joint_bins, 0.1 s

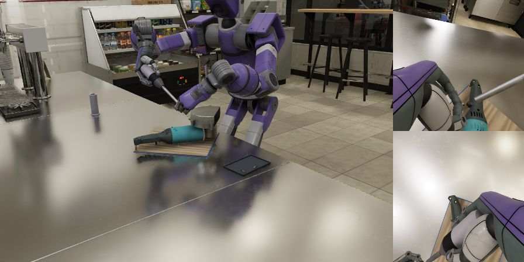R joints 108 21 -55 78 72 -91 127, 627 6 276, 6 83 -55, 36 -53 -77, 29, tips 15 23 124, 23 66 125, 6 67 126, -10 43 56. L joints 81 26 -18 67 71 -85 21, 632 155 178, -29 -67 -68, -96 18 23, 0, tips 19 -40 106, 19 -52 108, 6 -45 63, -10 -43 56. Torso joints 385. Base. Camera 1616 1043 572, -72 -60 -34, -63 77 -2

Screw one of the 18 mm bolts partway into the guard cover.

128 127 128 128 128 128 128 38 128 128 128 128 128 128 128 128 128 128 128 128 128 128 128 128 128 128 128 0 128 128 128 128 128 128 128 128 128 128 128 128 128 128 128 128
